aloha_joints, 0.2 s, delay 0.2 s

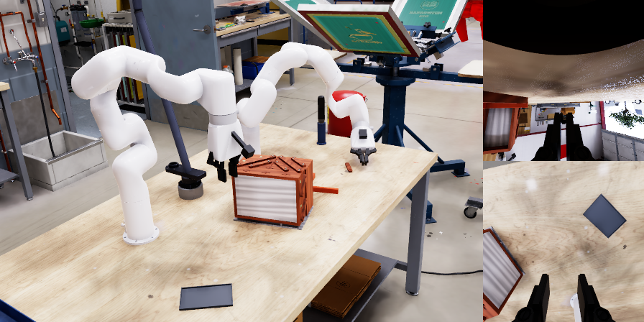R joints 14 -17 -8 119 -3 78 17, 450 -300 320, 0 0 -100, -18 -98 0, 34. L joints -45 36 -4 110 59 74 -148, 495 551 44, 43 -73 -53, 87 50 0, 6. Camera 1299 -1315 907, -57 73 -39, 80 59 -7
[-0.783, 0.635, -0.075, 1.927, 1.029, 1.296, -2.587, 0.06, 0.247, -0.299, -0.145, 2.077, -0.044, 1.363, 0.294, 0.38]

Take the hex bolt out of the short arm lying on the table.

[-0.785, 0.662, -0.071, 1.919, 1.036, 1.284, -2.603, 0.00, 0.247, -0.299, -0.145, 2.077, -0.044, 1.363, 0.295, 0.38]
